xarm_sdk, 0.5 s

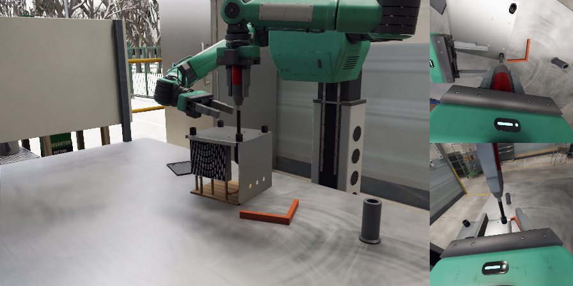R 614 73 266, -25 94 -24, 97 26 0, 64. L 599 122 322, 0 0 -100, -23 97 0, 34. Camera 1343 864 438, -64 -73 -24, -75 67 -3
right.set_servo_cartesian([613.9, 72.9, 265.8, 179.6, -76.1, 105.4])
right.set_gripper_position(496)
left.set_servo_cartesian([599.5, 122.2, 322.3, 180.0, 0.0, -166.9])
left.set_gripper_position(264)

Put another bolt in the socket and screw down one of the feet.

right.set_servo_cartesian([613.4, 73.0, 260.7, 179.7, -76.1, 105.3])
left.set_servo_cartesian([599.0, 122.8, 318.1, 179.8, 0.0, -166.8])
left.set_gripper_position(187)
